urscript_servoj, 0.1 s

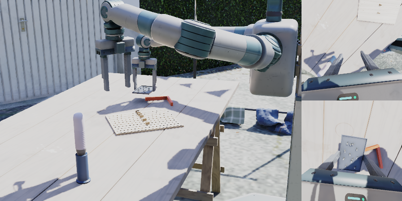R joints 86 29 -89 77 87 -88 -45, 718 -192 69, 1 0 -100, -100 -4 -1, 96. L joints 127 68 -113 96 -75 100 -12, 542 508 274, 0 -2 -100, -62 -78 1, 72. Torso joints 610. Base. Camera -41 1696 618, 34 -89 -29, -94 -35 -2
servoj([1.5079, 0.5068, -1.5534, 1.3363, 1.5110, -1.5382, -0.7834]) # right
rq_move(64) # right
servoj([2.2154, 1.1929, -1.9689, 1.6709, -1.3109, 1.7458, -0.2145]) # left
rq_move(112) # left
set_torso([0.610])
set_base([0.000, 0.000, 0.0000])

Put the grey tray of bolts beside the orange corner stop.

servoj([1.5006, 0.6233, -1.5438, 1.4561, 1.5113, -1.5480, -0.7805]) # right
rq_move(84) # right
servoj([2.1959, 1.2105, -1.9620, 1.4999, -1.3703, 1.7769, -0.4017]) # left
set_base([0.000, 0.000, -0.0005])
